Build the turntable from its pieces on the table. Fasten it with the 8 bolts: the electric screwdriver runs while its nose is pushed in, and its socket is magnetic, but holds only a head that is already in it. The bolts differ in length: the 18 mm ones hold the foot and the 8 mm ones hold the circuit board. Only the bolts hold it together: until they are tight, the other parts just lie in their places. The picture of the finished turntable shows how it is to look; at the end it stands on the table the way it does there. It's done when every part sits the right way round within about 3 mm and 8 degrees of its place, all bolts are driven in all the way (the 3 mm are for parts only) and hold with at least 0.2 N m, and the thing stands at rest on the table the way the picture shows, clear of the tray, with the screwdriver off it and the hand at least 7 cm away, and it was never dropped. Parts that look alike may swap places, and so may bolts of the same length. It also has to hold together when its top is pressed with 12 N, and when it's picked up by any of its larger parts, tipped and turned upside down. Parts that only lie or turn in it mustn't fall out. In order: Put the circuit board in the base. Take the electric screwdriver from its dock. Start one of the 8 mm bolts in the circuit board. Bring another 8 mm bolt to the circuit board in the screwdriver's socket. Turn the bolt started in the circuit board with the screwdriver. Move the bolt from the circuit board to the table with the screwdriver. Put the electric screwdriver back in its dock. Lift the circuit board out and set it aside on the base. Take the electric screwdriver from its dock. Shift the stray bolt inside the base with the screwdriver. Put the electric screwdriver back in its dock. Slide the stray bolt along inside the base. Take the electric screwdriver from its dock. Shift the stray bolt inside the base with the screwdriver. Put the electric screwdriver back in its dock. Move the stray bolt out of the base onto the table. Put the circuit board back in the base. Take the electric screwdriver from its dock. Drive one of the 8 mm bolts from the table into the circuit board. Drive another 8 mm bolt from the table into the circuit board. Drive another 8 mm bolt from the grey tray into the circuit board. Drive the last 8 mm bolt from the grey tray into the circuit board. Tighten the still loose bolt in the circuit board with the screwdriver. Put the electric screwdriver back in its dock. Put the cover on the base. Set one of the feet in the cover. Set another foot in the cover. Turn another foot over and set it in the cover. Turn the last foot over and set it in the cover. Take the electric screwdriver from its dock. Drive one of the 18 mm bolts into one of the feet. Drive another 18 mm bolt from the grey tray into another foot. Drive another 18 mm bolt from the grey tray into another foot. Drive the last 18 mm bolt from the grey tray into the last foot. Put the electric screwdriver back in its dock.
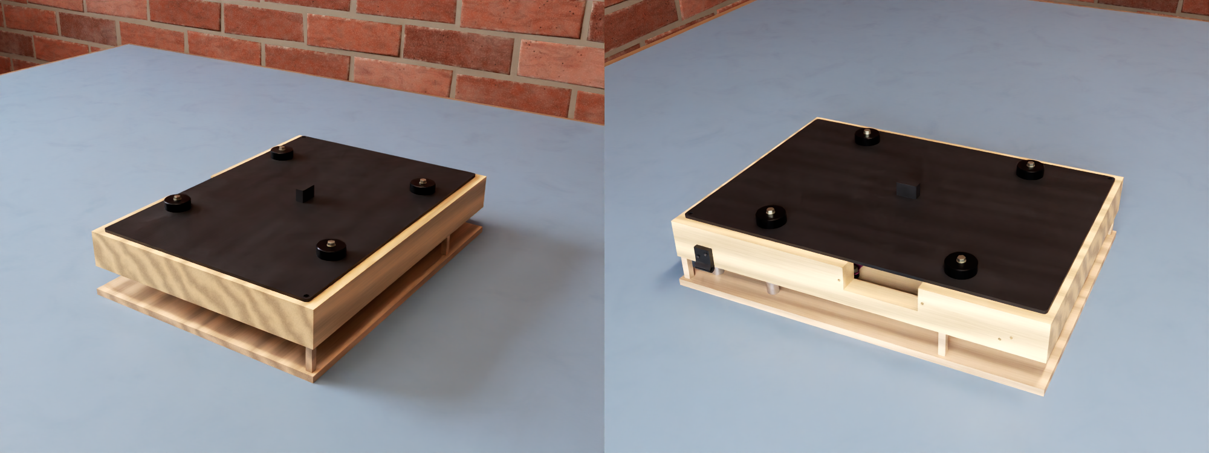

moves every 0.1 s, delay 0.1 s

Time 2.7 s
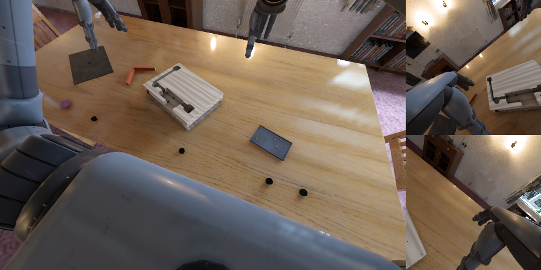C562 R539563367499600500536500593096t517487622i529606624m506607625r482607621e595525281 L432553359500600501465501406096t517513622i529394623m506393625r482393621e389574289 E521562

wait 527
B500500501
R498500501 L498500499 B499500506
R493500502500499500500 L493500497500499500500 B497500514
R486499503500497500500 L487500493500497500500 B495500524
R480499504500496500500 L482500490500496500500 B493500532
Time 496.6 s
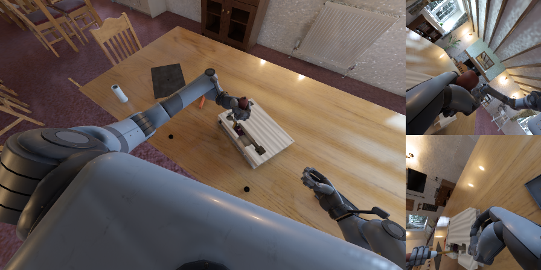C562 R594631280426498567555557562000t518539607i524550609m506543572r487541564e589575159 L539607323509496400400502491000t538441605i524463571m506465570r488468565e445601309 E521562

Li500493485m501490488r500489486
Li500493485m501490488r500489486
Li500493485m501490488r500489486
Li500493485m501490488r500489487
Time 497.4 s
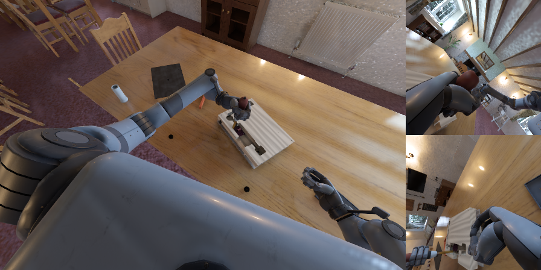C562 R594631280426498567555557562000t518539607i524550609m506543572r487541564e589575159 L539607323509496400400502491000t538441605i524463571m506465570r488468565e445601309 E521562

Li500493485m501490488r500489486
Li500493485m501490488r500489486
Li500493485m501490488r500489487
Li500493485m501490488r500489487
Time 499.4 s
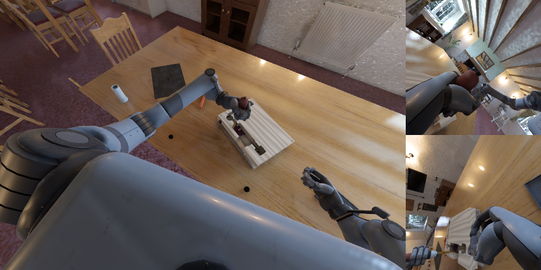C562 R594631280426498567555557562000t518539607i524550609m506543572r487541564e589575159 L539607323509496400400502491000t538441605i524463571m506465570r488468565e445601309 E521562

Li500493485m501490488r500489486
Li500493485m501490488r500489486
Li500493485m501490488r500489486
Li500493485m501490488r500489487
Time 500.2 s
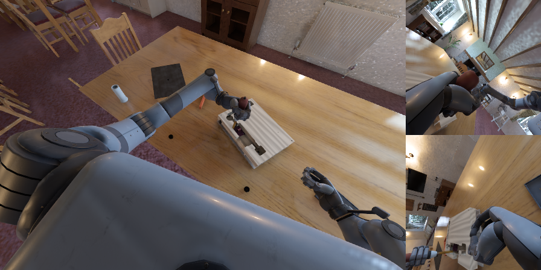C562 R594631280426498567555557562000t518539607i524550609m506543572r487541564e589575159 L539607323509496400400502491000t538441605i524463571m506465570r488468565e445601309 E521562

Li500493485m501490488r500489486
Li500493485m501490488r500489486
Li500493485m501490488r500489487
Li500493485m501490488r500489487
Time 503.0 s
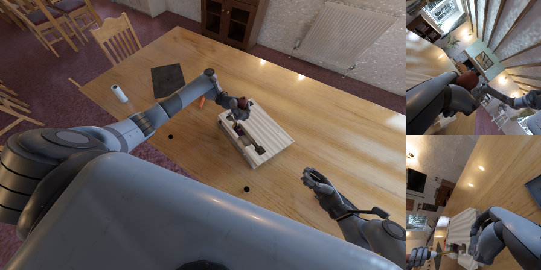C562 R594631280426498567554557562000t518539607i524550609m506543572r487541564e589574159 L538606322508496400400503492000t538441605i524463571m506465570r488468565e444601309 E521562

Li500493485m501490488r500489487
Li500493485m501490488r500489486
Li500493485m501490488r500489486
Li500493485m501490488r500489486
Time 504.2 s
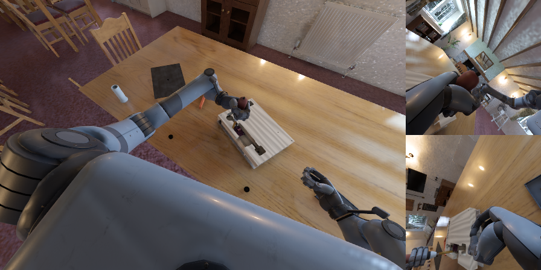C562 R594631280426498567554557562000t518539607i524550609m506543572r487541564e589574159 L538606322508496400400503492000t538441605i524463571m506465570r488468565e444601309 E521562

Li500493485m501490488r500489487
Li500493485m501490488r500489486
Li500493485m501490488r500489486
Li500493485m501490488r500489486
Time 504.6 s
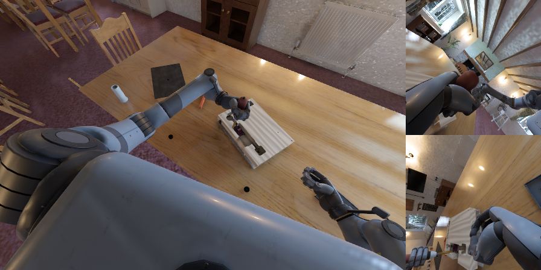C562 R594631280426498567554557562000t518539607i524550609m506543572r487541564e589574159 L538606322508496400400503492000t538441605i524463571m506465570r488468565e444601309 E521562

Li500493485m501490488r500489487
Li500493485m501490488r500489487
Li500493485m501490488r500489486
Li500493485m501490488r500489486
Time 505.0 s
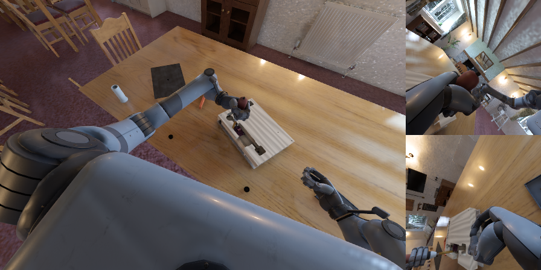C562 R594631280426498567554557562000t518539607i524550609m506543572r487541564e589574159 L538606322508496400400503492000t538441605i524463571m506465570r488468565e444601309 E521562

Li500493485m501490488r500489486
Li500493485m501490488r500489487
Li500493485m501490488r500489487
Li500493485m501490488r500489486
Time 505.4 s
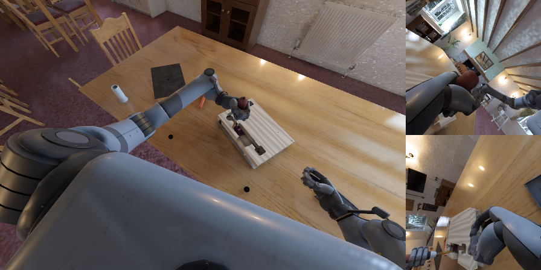C562 R594631280426498567554557562000t518539607i524550609m506543572r487541564e589574159 L538606322508496400400503492000t538441605i524463571m506465570r488468565e444601309 E521562

Li500493485m501490488r500489486
Li500493485m501490488r500489486
Li500493485m501490488r500489487
Li500493485m501490488r500489487
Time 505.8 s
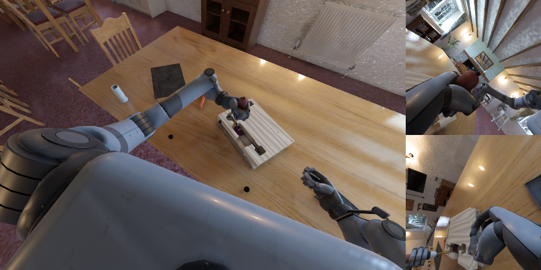C562 R594631280426498567554557562000t518539607i524550609m506543572r487541564e589574159 L538606322508496400400503492000t538441605i524463571m506465570r488468565e444601309 E521562

Li500493485m501490488r500489486
Li500493485m501490488r500489486
Li500493485m501490488r500489486
Li500493485m501490488r500489487
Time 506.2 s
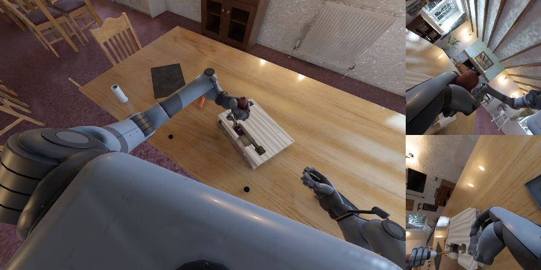C562 R594631280426498567554557562000t518539607i524550609m506543572r487541564e589574159 L538606322508496400400503492000t538441605i524463571m506465570r488468565e444601309 E521562

Li500493485m501490488r500489487
Li500493485m501490488r500489486
Li500493485m501490488r500489486
Li500493485m501490488r500489486
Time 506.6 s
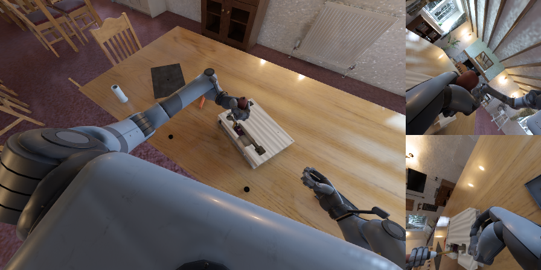C562 R594631280426498567554557562000t518539607i524550609m506543572r487541564e589574159 L538606322508496400400503492000t538441605i524463571m506465570r488468565e444601309 E521562

Li500493485m501490488r500489487
Li500493485m501490488r500489487
Li500493485m501490488r500489486
Li500493485m501490488r500489486
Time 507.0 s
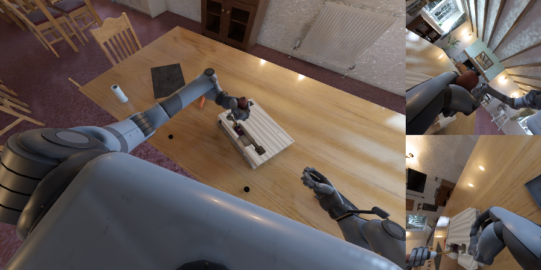C562 R594631280426498567554557562000t518539607i524550609m506543572r487541564e589574159 L538606322508496400400503492000t538441605i524463571m506465570r488468565e444601309 E521562

Li500493485m501490488r500489486
Li500493485m501490488r500489487
Li500493485m501490488r500489487
Li500493485m501490488r500489486
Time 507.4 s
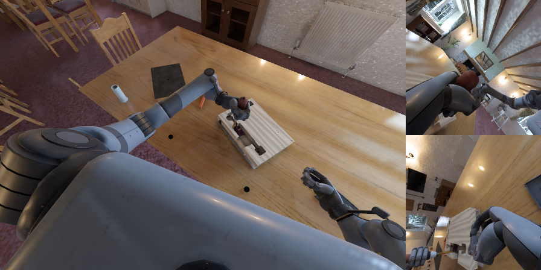C562 R594631280426498567554557562000t518539607i524550609m506543572r487541564e589574159 L538606322508496400400503492000t538441605i524463571m506465570r488468565e444601309 E521562

Li500493485m501490488r500489486
Li500493485m501490488r500489486
Li500493485m501490488r500489487
Li500493485m501490488r500489487
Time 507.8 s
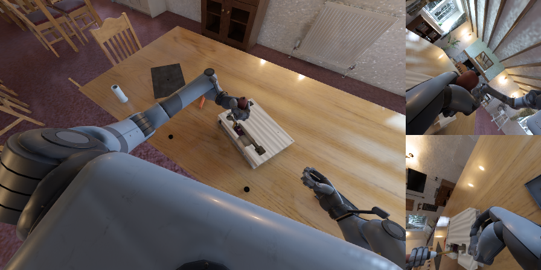C562 R594631280426498567554557562000t518539607i524550609m506543572r487541564e589574159 L538606322508496400400503492000t538441605i524463571m506465570r488468565e444601309 E521562

Li500493485m501490488r500489486
Li500493485m501490488r500489486
Li500493485m501490488r500489486
Li500493485m501490488r500489487
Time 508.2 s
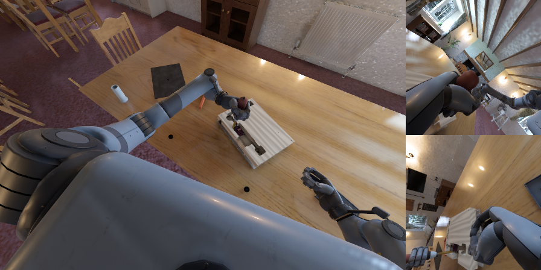C562 R594631280426498567554557562000t518539607i524550609m506543572r487541564e589574159 L538606322508496400400503492000t538441605i524463571m506465570r488468565e444601309 E521562

Li500493485m501490488r500489487
Li500493485m501490488r500489486
Li500493485m501490488r500489486
Li500493485m501490488r500489486
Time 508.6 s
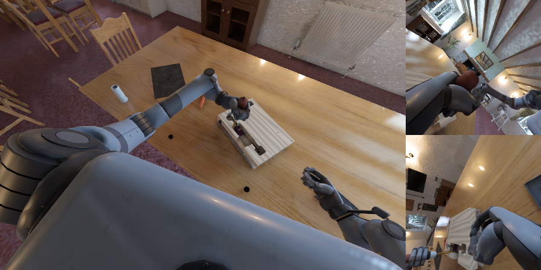C562 R594631280426498567554557562000t518539607i524550609m506543572r487541564e589574159 L538606322508496400400503492000t538441605i524463571m506465570r488468565e444601309 E521562

Li500493485m501490488r500489487
Li500493485m501490488r500489487
Li500493485m501490488r500489486
Li500493485m501490488r500489486
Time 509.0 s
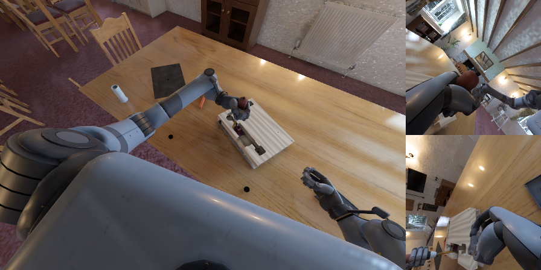C562 R594631280426498567554557562000t518539607i524550609m506543572r487541564e589574159 L538606322508496400400503492000t538441605i524463571m506465570r488468565e444601309 E521562

Li500493485m501490488r500489486
Li500493485m501490488r500489487
Li500493485m501490488r500489487
Li500493485m501490488r500489486
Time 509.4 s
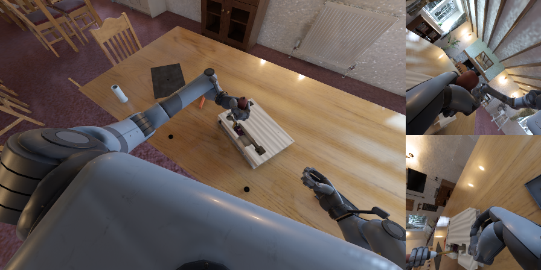C562 R594631280426498567554557562000t518539607i524550609m506543572r487541564e589574159 L538606322508496400400503492000t538441605i524463571m506465570r488468565e444601309 E521562

Li500493485m501490488r500489486
Li500493485m501490488r500489486
Li500493485m501490488r500489487
Li500493485m501490488r500489487
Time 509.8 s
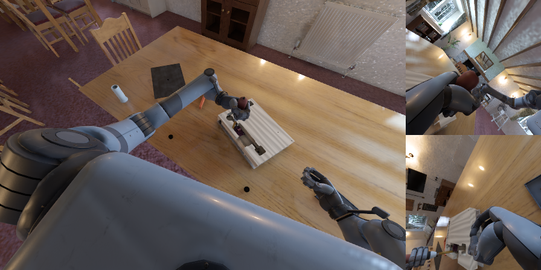C562 R594631280426498567554557562000t518539607i524550609m506543572r487541564e589574159 L538606322508496400400503492000t538441605i524463571m506465570r488468565e444601309 E521562

Li500493485m501490488r500489486
Li500493485m501490488r500489486
Li500493485m501490488r500489486
Li500493485m501490488r500489487
